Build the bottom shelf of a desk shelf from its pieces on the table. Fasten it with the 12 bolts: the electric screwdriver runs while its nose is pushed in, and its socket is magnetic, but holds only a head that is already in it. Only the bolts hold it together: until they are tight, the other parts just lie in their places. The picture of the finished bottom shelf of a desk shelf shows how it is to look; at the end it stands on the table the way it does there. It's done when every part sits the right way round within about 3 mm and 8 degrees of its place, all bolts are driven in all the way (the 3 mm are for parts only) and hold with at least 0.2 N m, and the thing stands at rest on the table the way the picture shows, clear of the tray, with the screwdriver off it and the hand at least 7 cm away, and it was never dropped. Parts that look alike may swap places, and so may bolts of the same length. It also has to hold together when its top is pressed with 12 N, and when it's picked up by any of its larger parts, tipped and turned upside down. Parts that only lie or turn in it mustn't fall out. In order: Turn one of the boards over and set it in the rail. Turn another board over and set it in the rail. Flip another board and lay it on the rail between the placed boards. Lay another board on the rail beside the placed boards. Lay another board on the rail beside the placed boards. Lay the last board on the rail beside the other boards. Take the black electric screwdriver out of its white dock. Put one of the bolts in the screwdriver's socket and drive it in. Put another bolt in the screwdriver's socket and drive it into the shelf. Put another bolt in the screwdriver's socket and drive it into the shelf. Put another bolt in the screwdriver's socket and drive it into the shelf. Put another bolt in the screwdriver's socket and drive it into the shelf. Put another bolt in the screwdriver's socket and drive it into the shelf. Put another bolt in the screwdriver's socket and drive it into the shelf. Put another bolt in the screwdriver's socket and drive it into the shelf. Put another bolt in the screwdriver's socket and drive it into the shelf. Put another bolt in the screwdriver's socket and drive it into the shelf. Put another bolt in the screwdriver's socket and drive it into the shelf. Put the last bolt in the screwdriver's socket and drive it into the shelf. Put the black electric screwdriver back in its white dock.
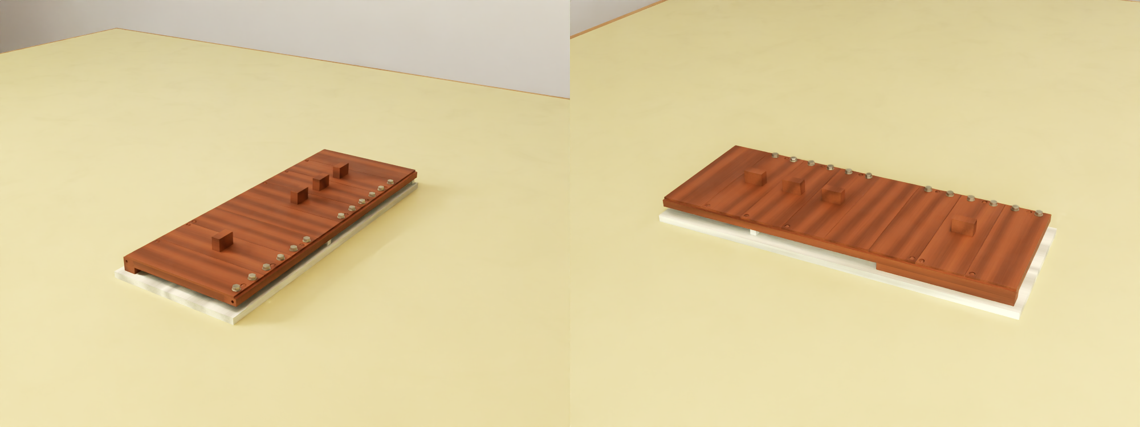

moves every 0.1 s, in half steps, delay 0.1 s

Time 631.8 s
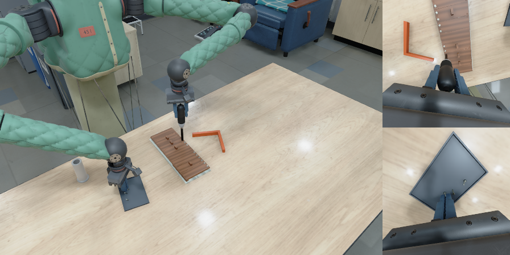C541 R432736428500600500477500403002e326614409 L486697493499600499401499485032e559628596

R526454538505484479500 L510494487511500508500
R544460555509476465500e475512502 L516498476519500511500
R554470567511470453500 L521500469522500514500e489506452
R558478572508468445500e473538504 L522502465522500516500
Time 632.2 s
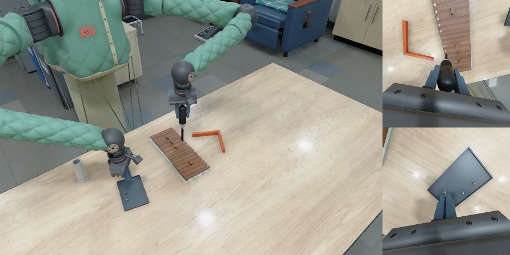C541 R437728435515599504487506401002e320613409 L488697490493599508401494485032e559627592

R558488574507468444500 L521506467524500518500
R561482574503468442500 L519504467524500518500
R556490571500472445500e493558505 L518510472522500516500
R551488564499476451500 L518506474520500515500
